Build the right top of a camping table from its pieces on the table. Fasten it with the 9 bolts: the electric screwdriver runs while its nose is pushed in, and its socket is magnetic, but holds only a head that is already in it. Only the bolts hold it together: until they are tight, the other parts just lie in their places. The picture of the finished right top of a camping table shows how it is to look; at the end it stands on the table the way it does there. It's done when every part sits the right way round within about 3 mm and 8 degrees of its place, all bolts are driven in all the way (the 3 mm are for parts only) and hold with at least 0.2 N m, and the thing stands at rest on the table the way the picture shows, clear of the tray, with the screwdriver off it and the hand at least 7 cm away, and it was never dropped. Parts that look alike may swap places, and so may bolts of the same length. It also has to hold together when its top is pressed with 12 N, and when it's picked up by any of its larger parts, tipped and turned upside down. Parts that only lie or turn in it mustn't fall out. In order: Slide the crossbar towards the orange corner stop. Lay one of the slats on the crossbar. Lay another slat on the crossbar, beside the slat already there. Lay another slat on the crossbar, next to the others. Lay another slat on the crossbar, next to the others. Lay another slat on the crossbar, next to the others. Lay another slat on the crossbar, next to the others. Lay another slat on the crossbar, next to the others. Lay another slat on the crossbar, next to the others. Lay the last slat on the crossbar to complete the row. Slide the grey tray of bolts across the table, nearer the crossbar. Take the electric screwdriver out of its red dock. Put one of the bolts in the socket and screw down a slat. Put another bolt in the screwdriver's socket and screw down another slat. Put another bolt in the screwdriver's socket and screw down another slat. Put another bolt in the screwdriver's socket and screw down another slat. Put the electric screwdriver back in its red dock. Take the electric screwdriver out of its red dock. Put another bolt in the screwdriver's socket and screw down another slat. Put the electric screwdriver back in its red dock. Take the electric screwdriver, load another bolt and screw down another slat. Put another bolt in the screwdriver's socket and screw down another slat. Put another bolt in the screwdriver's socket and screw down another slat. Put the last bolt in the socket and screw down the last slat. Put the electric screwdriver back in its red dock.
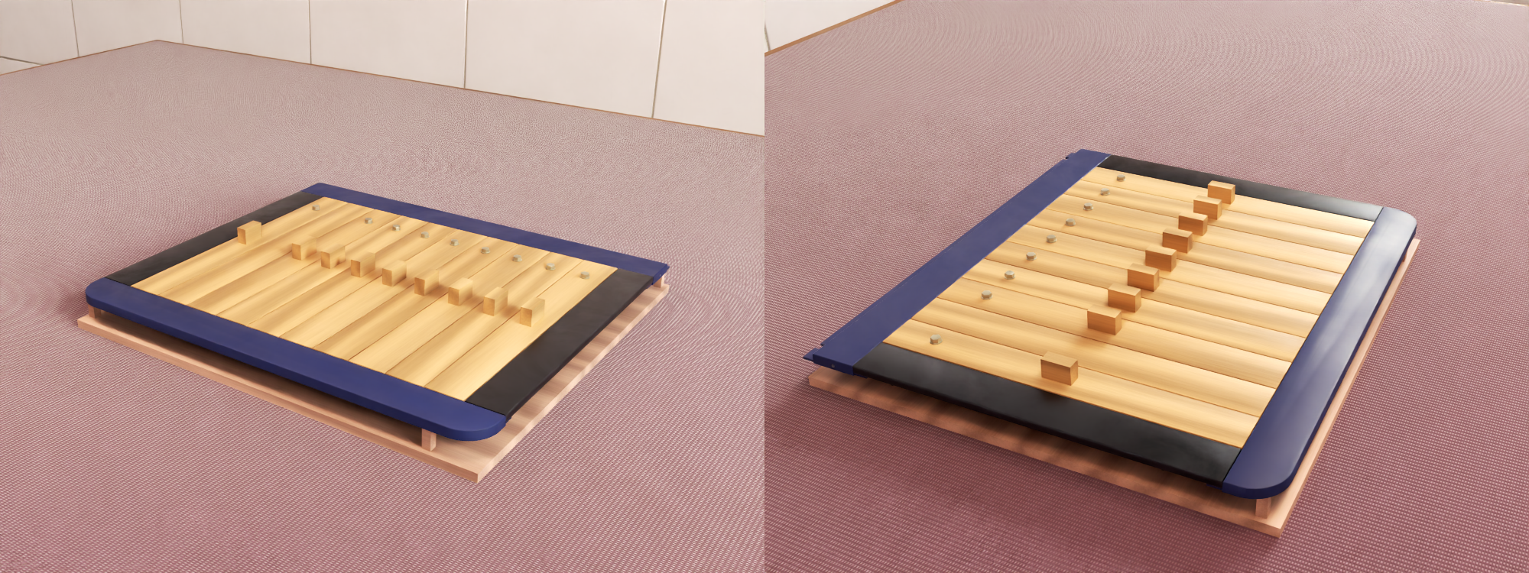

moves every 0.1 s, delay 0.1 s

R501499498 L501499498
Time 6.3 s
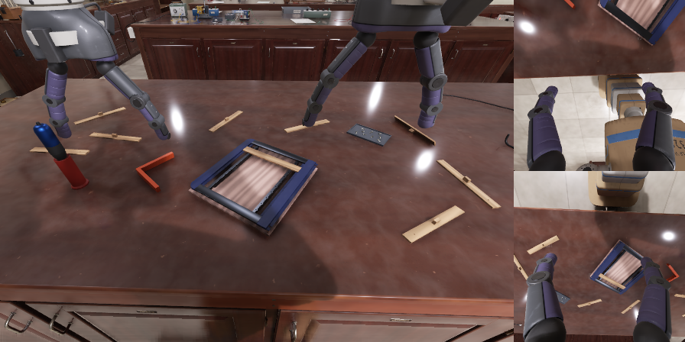C540 R534537319499600499400499503126t500426646i500574647e549484264 L445545326500600499600500496126t500575646i500426647e426484274 E502540

hold
hold
L500499499
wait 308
E510504
E535513
E566524
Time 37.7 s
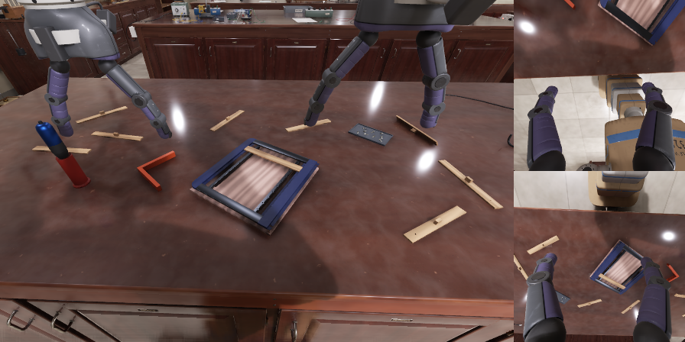C541 R536536318499600499400499505126t500426646i500574647e550483263 L447545327500600499600500494126t500575646i500426647e427484276 E503541

E589533
E592534
E573527
L500499498
hold
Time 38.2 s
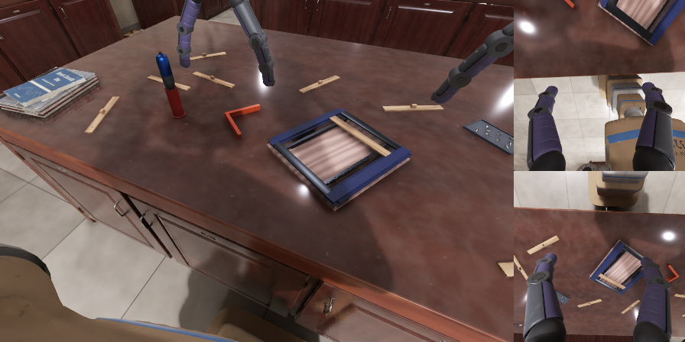C549 R567534298499600499410499544126t500426646i500574647e558481241 L488543341500600499590500456126t500575646i500426647e450481301 E526549

hold
hold
hold
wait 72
L498501500
L495504501500499500500
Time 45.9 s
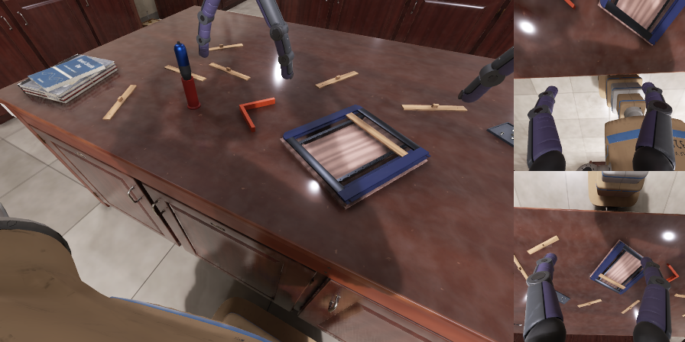C550 R569534295499600499412499547126t500426646i500574647e558481239 L492543342500600499588500452126t500575646i500426647e452481304 E528550

L490509504500498500500e487502507
L485513507500498500500
L479518510500497500500
L475523512501496500500
L472526514501496500500
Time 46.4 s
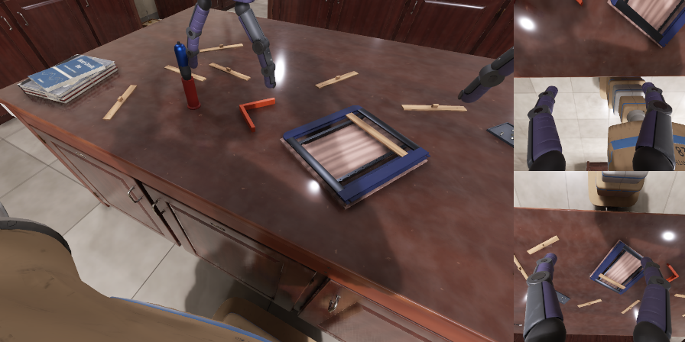C550 R569534295499600499412499547126t500426646i500574647e559481239 L485550346500600499590500456126t500575646i500426647e445483308 E528550

L471525515501496500500
L471526515500495500500
L472527515500495500500
L474525514500496500500
L475524513501496500500
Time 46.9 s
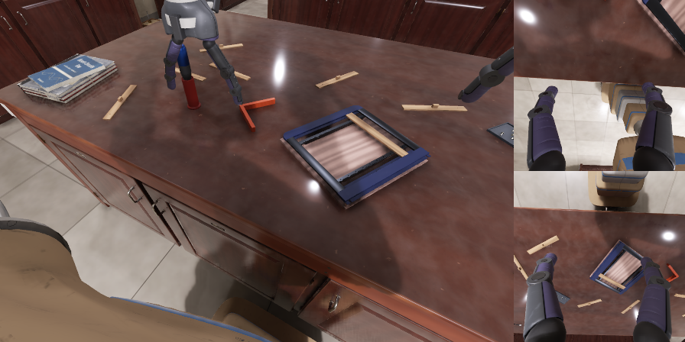C550 R569534295499600499412499547126t500426646i500574647e559481239 L469566355500600499593499464126t500575646i500426647e429491318 E528550

L479520511501496500500
L484515508
L489510505500498501500
L493506503
L497502501501499500500
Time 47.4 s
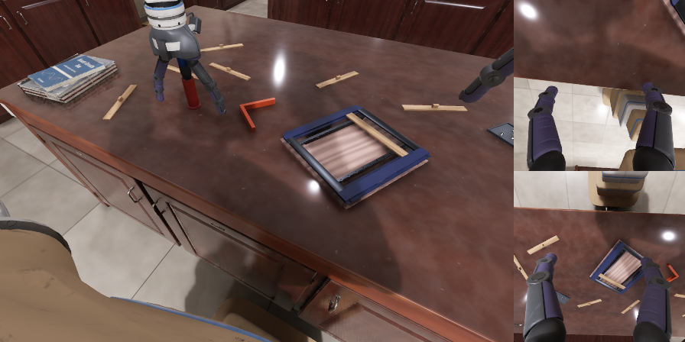C550 R569534295499600499412500547126t500426646i500574647e559481239 L461574360500600499595500468126t500575646i500426647e424496321 E528550

hold
hold
hold
hold
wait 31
R500497498e501498500 L500495498e501502503
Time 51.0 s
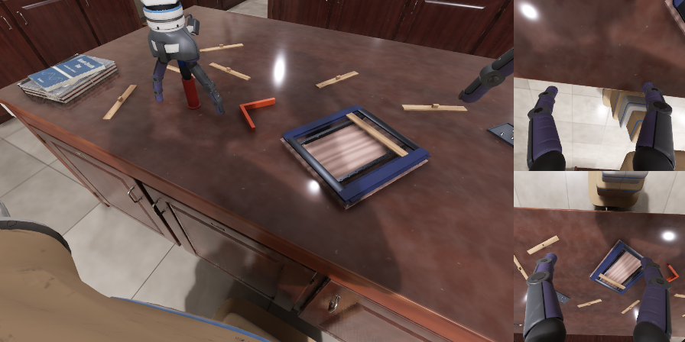C550 R569534295499600499412500547126t500426646i500574647e559481239 L461574360500600500595500469126t500575646i500426647e423496321 E528550

R500489498e502489497 L500488498e500499506
R500480498e503480496 L500479498e500493508
R500474497501500500500e503474497 L500474498e500488508
R501472498e502472499 L500472498e502482506
R501475499e502475500 L501474498e504479503
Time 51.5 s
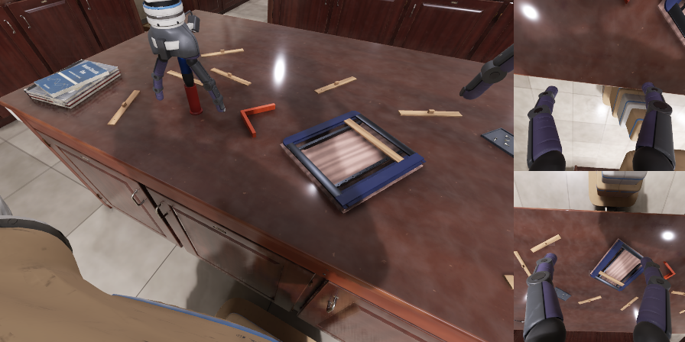C550 R570533296499600500412499547126t500426646i500574647e560481237 L462573361500600500595500469126t500575646i500426647e422501324 E528550

R501481499e502480502 L501480499e504481502
R501489499 L501488499
Re501497502
hold
R500499497500500500500 L500498498
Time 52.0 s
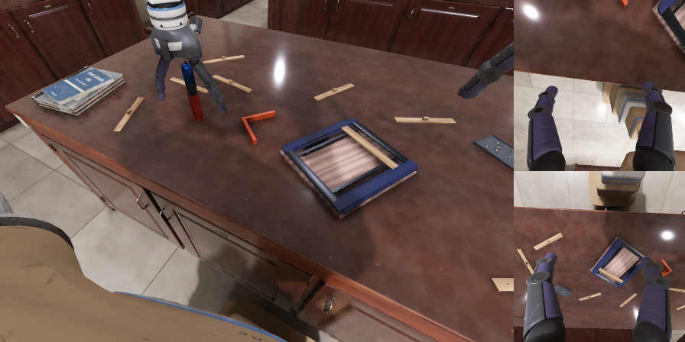C550 R570534297499600499412499547126t500426646i500574647e561479237 L462574362500600500595500469126t500575646i500426647e423501325 E528550

R500499497
hold
hold
B501503509
B502510525
B503517543
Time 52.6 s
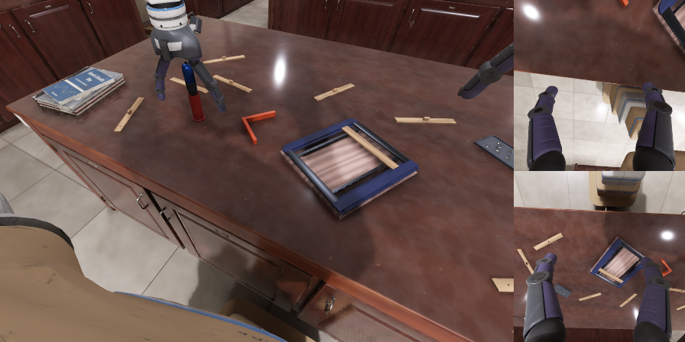C550 R570534297499600499412499547126t500426646i500574647e559479239 L462574362500600500595500469126t500575646i500426647e420501325 E528550

B504521555
B505524561
B505524561
B504520553
B503515540
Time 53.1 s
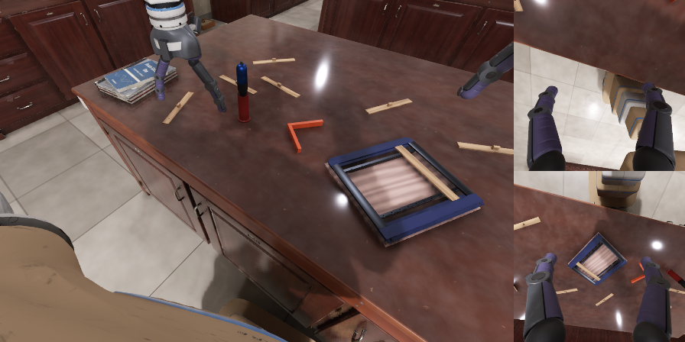C550 R570534297499600499412500547126t500426646i500574647e560479238 L462574362500600500595500469126t500575646i500426647e421501324 E528550

B502508520
B502505513
B504508523
B507514540
B510519554
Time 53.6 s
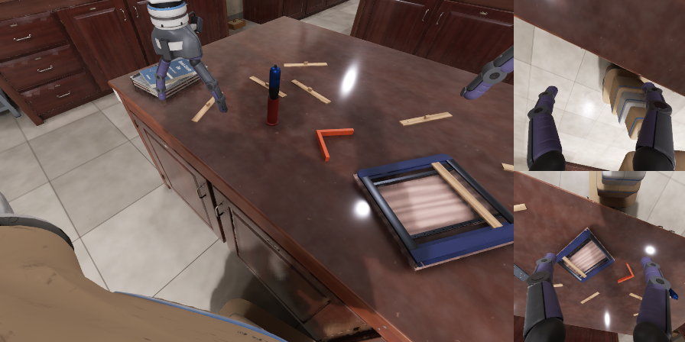C550 R570534297499600500412499547126t500426646i500574647e560479237 L462574362500600500595500469126t500575646i500426647e422501326 E528550

B511521560
B511522562
B510519555
B508514541
B504508522
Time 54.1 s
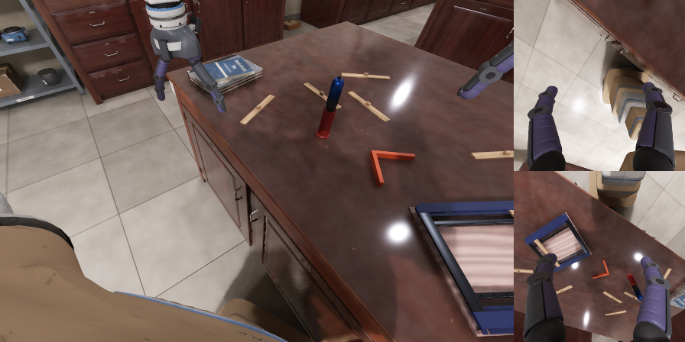C550 R570534296499600499412500547126t500426646i500574647e561479237 L462574361500600500595500469126t500575646i500426647e422501325 E528550

hold
hold
hold
hold
hold
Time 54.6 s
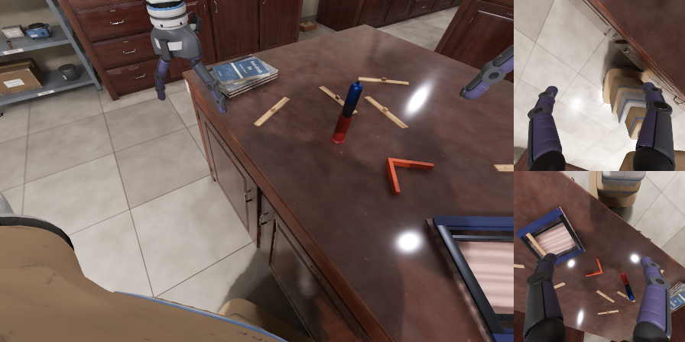C550 R570534297499600499412499547126t500426646i500574647e561479237 L462574362500600500595500469126t500575646i500426647e423501326 E528550

hold
hold
hold
hold
hold
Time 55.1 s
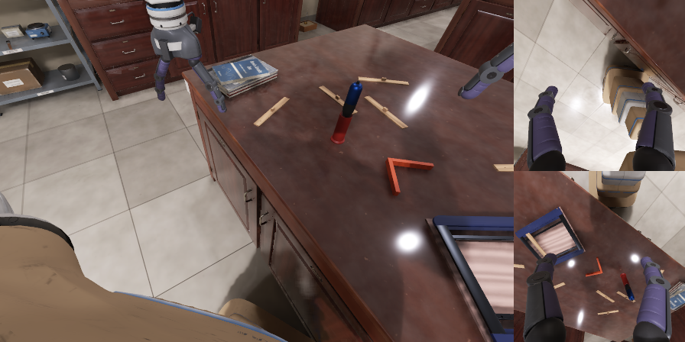C550 R570534297499600499412500547126t500426646i500574647e561479237 L462574362500600500595500469126t500575646i500426647e423501325 E528550

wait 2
E490500
E467500
E434500
E400500
E374500
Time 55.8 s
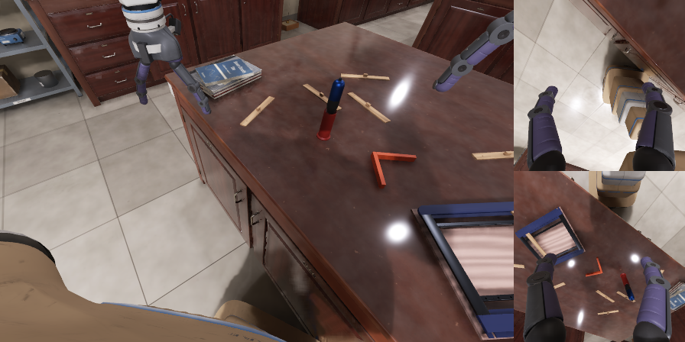C550 R563534304499600499407500538126t500426646i500574647e560479243 L449574357500600500598500479126t500575646i500426647e414501317 E522550

E360500
E361500
E378500
E408500
E445500
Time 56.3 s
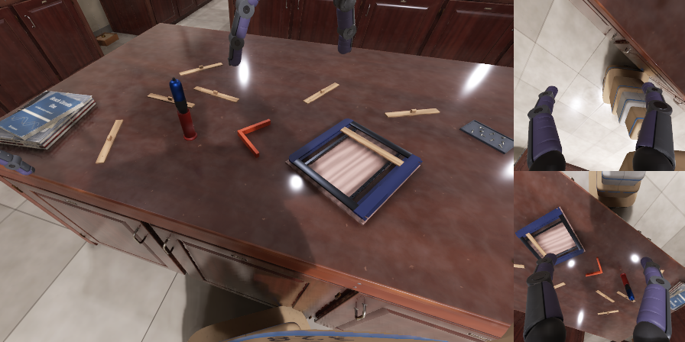C550 R504534329500600499404500471126t500426646i500574647e540479280 L382574298500600500589500545126t500575646i500426647e380501245 E483550

hold
hold
hold
hold
hold
hold
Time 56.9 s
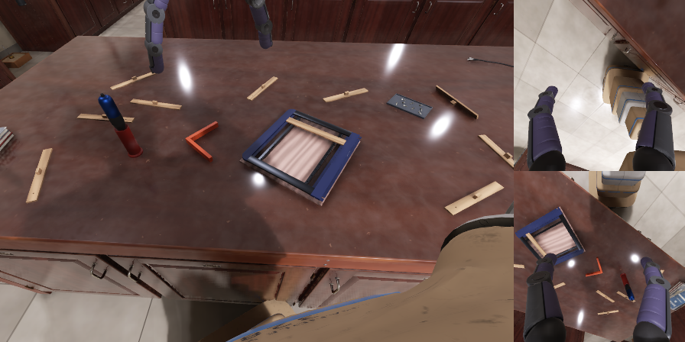C550 R485534328500600499412500453126t500426646i500574647e530479287 L371574275500600500579500561126t500575646i500426647e379501222 E472550

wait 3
R502500500500499500500
R501502504501497501500
R500504510501493502500t500508500i500492500
R498507517502488502500t500512500i500488500
R497511525504484503500t500511500i500489500
R497515534505478504500t500508499i500490499
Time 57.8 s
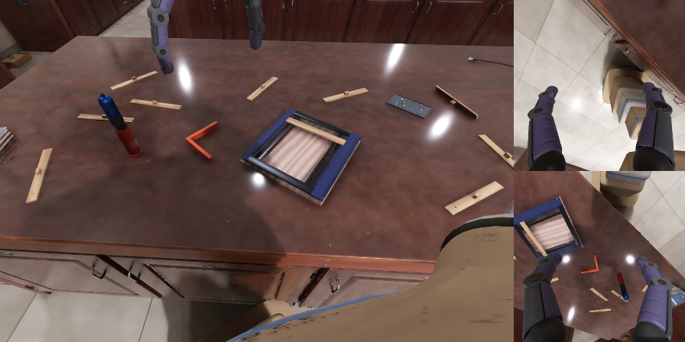C550 R484536334498600501418499442112t500435646i500564647e531480290 L371574275500600500579500561126t500575646i500426647e379501222 E472550

R497518540506475504500t500506500i500491500
R497520542507474504500t500505500i500496500e500515528
R497520541508476504500
R500522542509476503500t500505501i500484500e499520529
R502524542509477502500t500517501i500466497
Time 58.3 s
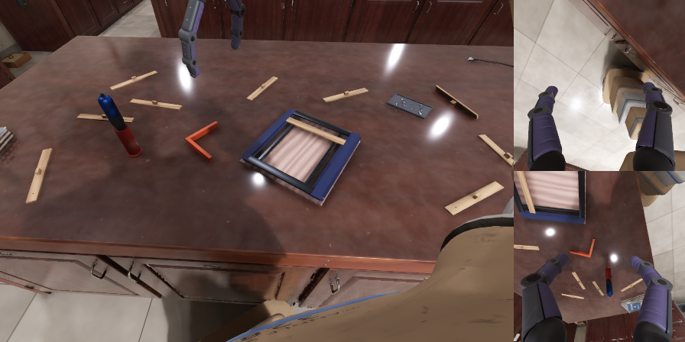C550 R482547354490599509451503413094t500444646i500555647e532485302 L371574275500600500579500561126t500575646i500426647e379501222 E472550

R505526541509479501500t500529498i500454491e499525529
R507526541510480500500t500496499i500513500
R510528541510480499500e501527527
R513529541510481498500e501528526
R516529538510483497500e502528523
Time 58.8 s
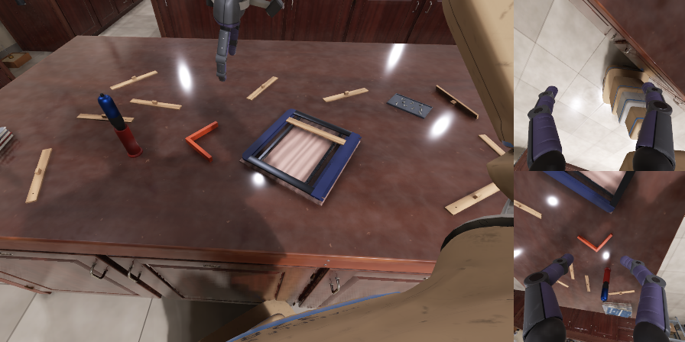C550 R485563378485597520490518402085t500448646i500549647e533500319 L371574275500600500579500561126t500575646i500426647e379501222 E472550

R518529537510484495500e502528521
R521529535510485494500e502529519
R523530534510486493500e503530518
R525530530509487493500e504529515
R527529528509488492500e506528514
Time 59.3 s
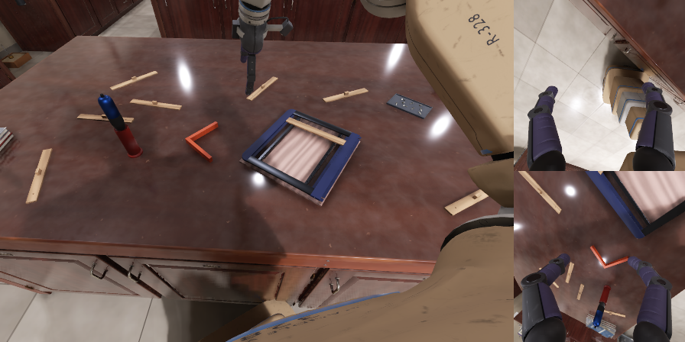C550 R494577395488595530516532407090t500446646i500553647e535511327 L371574275500600500579500561126t500575646i500426647e379501222 E472550

R529530526509488491500e505529513
R532529525508489490500
R534529522507490489500e505526510
R534527520506490489500
R536527518506490488500e505525507
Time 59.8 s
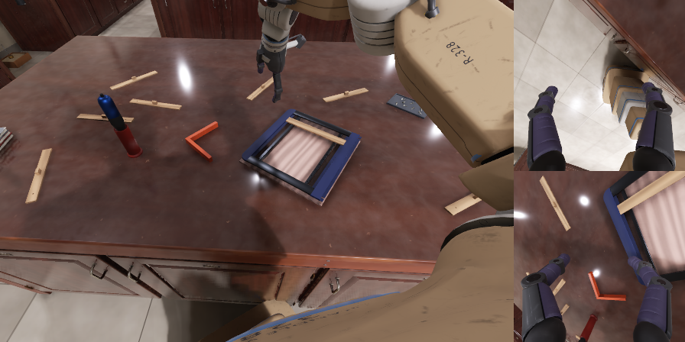C550 R509593409497591540541538417090t500446646i500553647e540524333 L371574275500600500579500561126t500575646i500426647e379501221 E472550

R539527517506491487500 Le502502504
R540525514505492486500
R542526511503492485500
R542520510503492485500
R545523508503492484500
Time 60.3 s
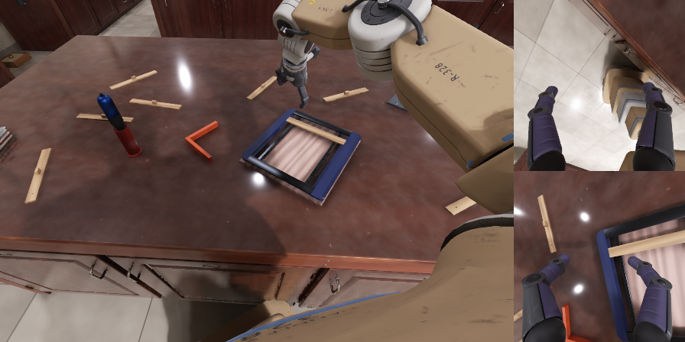C550 R532608418514587548564529429090t500446646i500553647e546535337 L371574275500600500579500561126t500575646i500426647e379501221 E472550

R544521506502492484500e509520503
R542519504501493485500
R542519502500493484500e507524501
R540516501500494485500
R537515498500495486500
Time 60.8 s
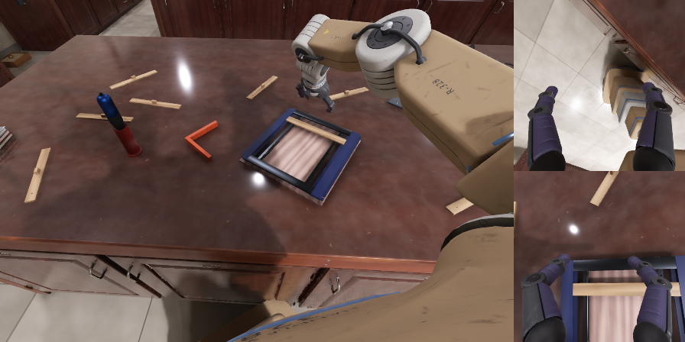C550 R552617421530581551578511438090t500446646i500553647e551542338 L371573274500600500579500561126t500575646i500426647e379501221 E472550

R528510498500496489500
R519506498500498493500
R512503498500499496500
R506501497500499498500
hold
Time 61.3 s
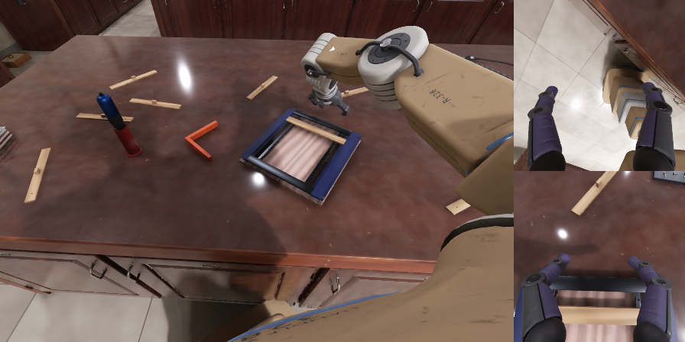C550 R564622421538576552582499442090t500446646i500553647e555547338 L371573274500600500579500561126t500575646i500426647e379501221 E472550

hold
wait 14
R501501498
R501506498
R500512497
R500517497501501500500e483527493
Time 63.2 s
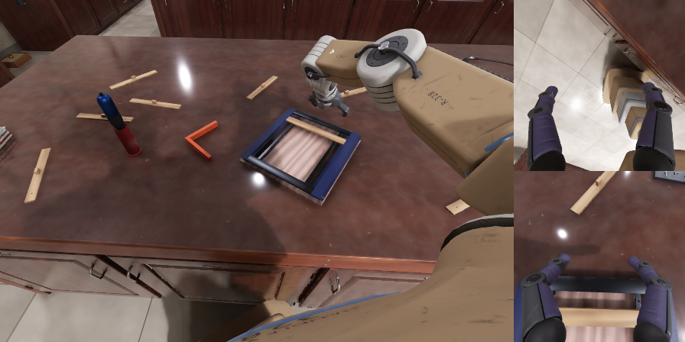C550 R563624422538576553582499442090t500446646i500553647e553550338 L371573274500600500579500561126t500575646i500426647e379501221 E472550

R502518497
R503517495500501500500e476531489
R499511494e487517494
R496504493
R495499490
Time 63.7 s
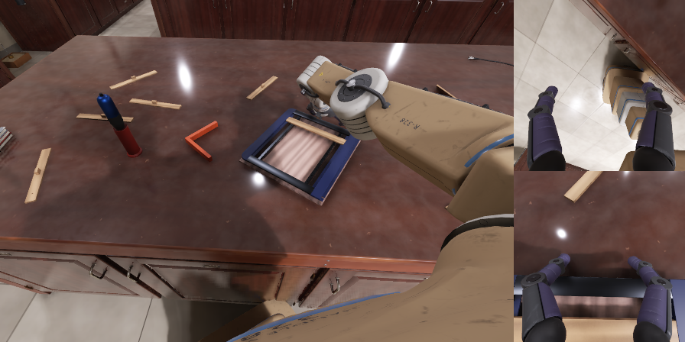C550 R563633421539576552581499441090t500446646i500553647e547560335 L371574274500600500579500561126t500575646i500426647e379501221 E472550

R493497487
R492496485
R491499483
R489501481
R488501480t500501500
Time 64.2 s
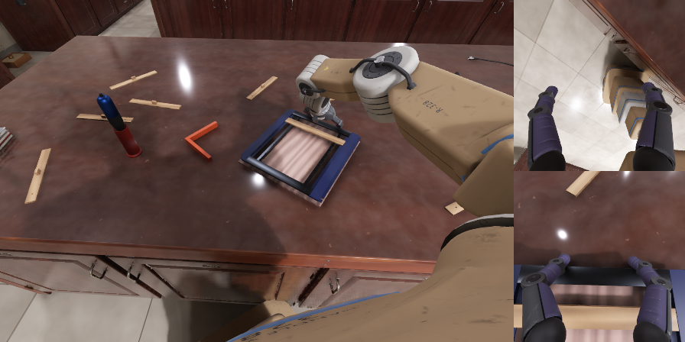C550 R559632416539575553581499441090t500446646i500553647e555552337 L371574275500600500579500561126t500575646i500426647e379501221 E472550

R489501481
R489501482
R490501482
R490501482i500500499
R490501483
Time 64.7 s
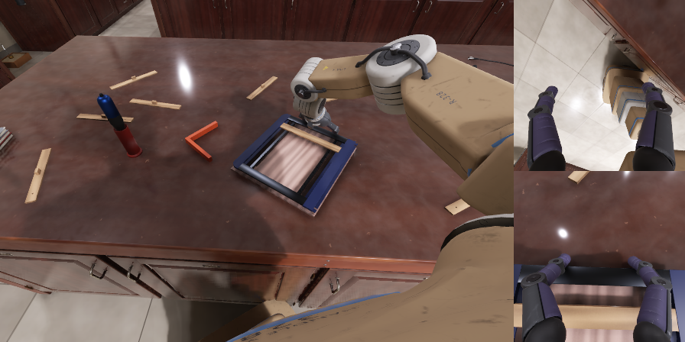C550 R555632409539575553581500441090t500447646i500553647e558549338 L371574275500600500579500561126t500575646i500426647e379501222 E472550

R489501483
R489501484i500501500
R490501485t500500499
R493500489
hold
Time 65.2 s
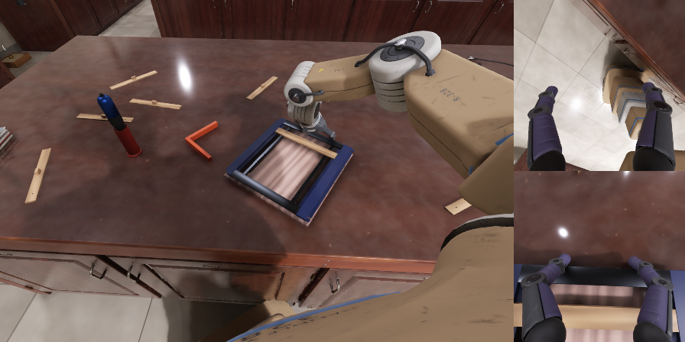C550 R550632403539575553581500441090t500447646i500553646e558548338 L371574275500600500579500561126t500575646i500426647e379501222 E472550

R500494498t500499500
R501487500
R502476500500500500500
R502468500
R502470499
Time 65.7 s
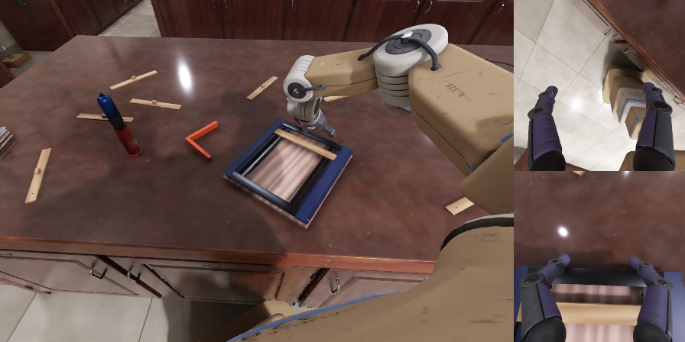C550 R550626402538576553581500442091t500446645i500553646e561543338 L371574275500600500579500561126t500575646i500426647e379501221 E472550

R501478499
R501487499
R501494499
hold
hold
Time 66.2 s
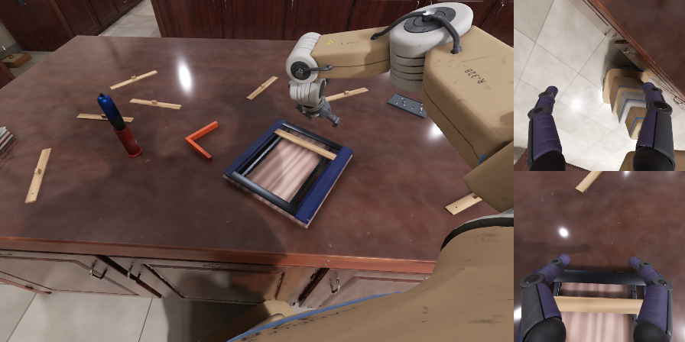C550 R550618402539576553581499441091t500446645i500553646e562540338 L371574275500600500579500561126t500575646i500426647e379501222 E472550

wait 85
Rt500499501i500501501
Rt500494502i500506502
Rt500487502i500513501
Rt500484500i500517500
Rt500486499i500514499
hold
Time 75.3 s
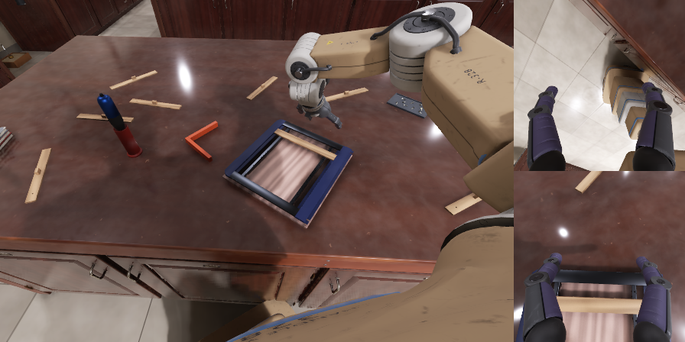C550 R550618402539576553581499441126t500428647i500572647e561540338 L371574275500600500579500561126t500575646i500426647e379501222 E472550

Rt500497499
hold
hold
hold
hold
B499497494
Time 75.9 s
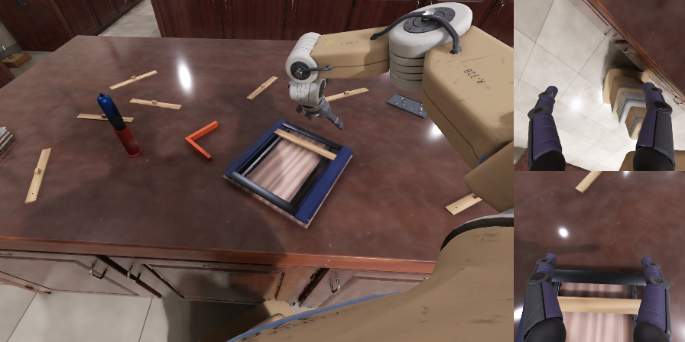C550 R550618402539576553581499441126t500425646i500574647e561540338 L371574275500600500579500561126t500575646i500426647e379501222 E472550

B495488480
B490478463
B485469448
B482464439
B482463437
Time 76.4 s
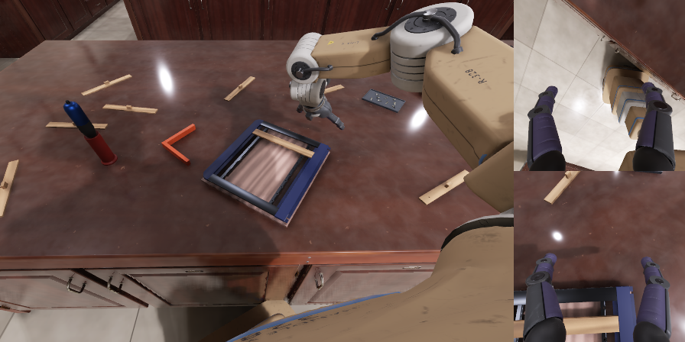C550 R551618402539576552581499441126t500425646i500574647e563540338 L372574275500600500579500561126t500575646i500426647e381501222 E472550

B484468444
B488475456
B493485475
B497491486
B498487480
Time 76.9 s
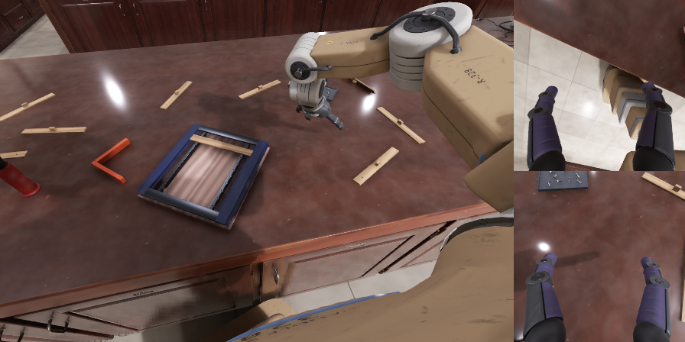C550 R549618402538576553581500442126t500425646i500574647e560540338 L371573274500600500579500561126t500575646i500426647e378501221 E472550

B496476463
B494467449
B492461440
B492462440
B493465445
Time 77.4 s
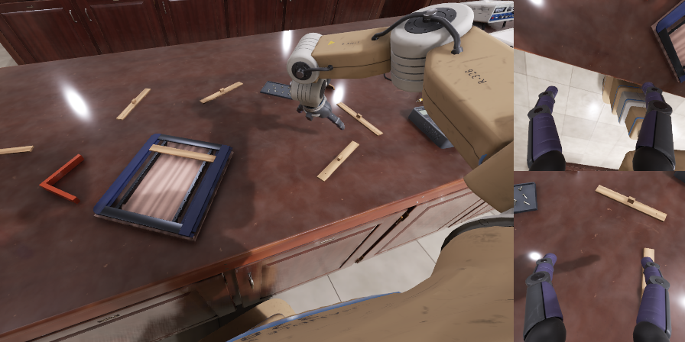C550 R551619402539576552581499441126t500425646i500574647e562540338 L372573275500600500579500561126t500575646i500426647e380501221 E472550

B496474458
B498485477
hold
hold
hold
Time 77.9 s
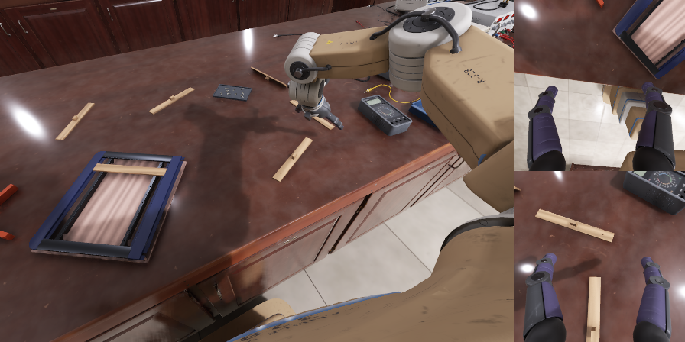C550 R549618402538576553581500442126t500425646i500574647e560540338 L370574274500600499579500561126t500575646i500426647e378501221 E472550

hold
hold
hold
hold
hold
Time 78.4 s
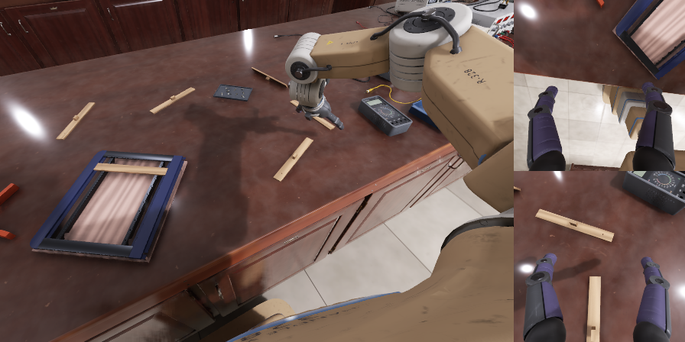C550 R550618402539576553581499441126t500425646i500574647e561540338 L371574275500600500579500561126t500575646i500426647e379501221 E472550

hold
hold
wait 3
R500499498500501501500
R500499497500503503500
R499500495500507506500t500511500i500489500
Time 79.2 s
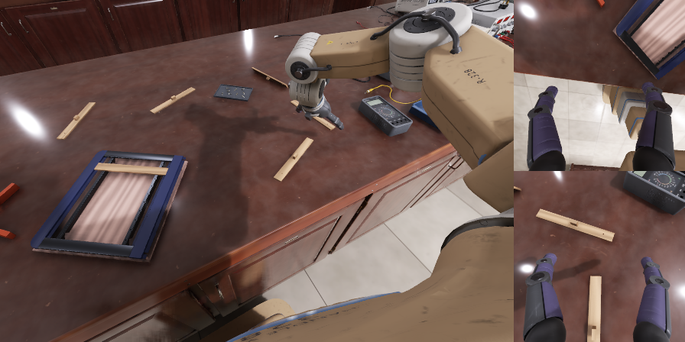C550 R550618402539576552581500441126t500425646i500574647e561540338 L371574275500600500579500561126t500575646i500426647e379501222 E472550

R497502492499512510500t500513500i500488500
R494504489499518514500t500511500i500490499
R492504486499523517500t500508500i500490499e495500500
R490505484498526519500t500506500i500489500e495497500
R489506484497527519500t500505500i500488500
